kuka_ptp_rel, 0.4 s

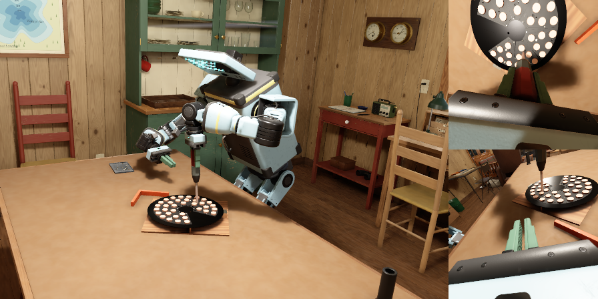R joints 66 30 -51 98 -68 62 -69, 436 9 107, -24 93 -29, 97 25 0, 7. L joints 120 52 -85 114 -88 102 53, 458 262 196, -2 12 -99, -17 -98 -11, 32. Torso joints 387. Base. Camera 1221 1584 719, -54 -79 -29, -84 55 6

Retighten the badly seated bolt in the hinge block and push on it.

R: PTP_REL {A1 -0.03, A2 0.04, A3 0.04, A4 0.01, A5 0.05, A6 0.02, A7 -0.05}
R: GRIP(8.4)
L: PTP_REL {A1 -1.04, A2 4.71, A3 1.94, A4 0.72, A5 1.62, A6 -3.26, A7 -3.75}
L: GRIP(0.0)
